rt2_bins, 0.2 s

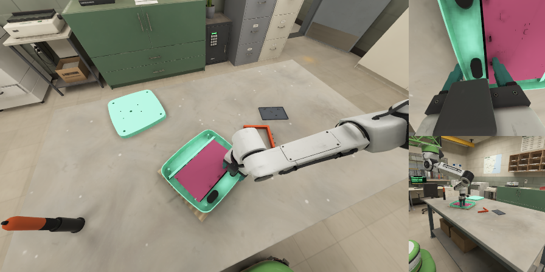R 656 -9 802, 1 1 -100, 88 48 1, 69. Base. Head -20 56. Camera 509 171 1360, 52 -19 -83, -34 -94 0

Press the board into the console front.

0 128 128 128 128 128 128 80 128 128 128 128 128
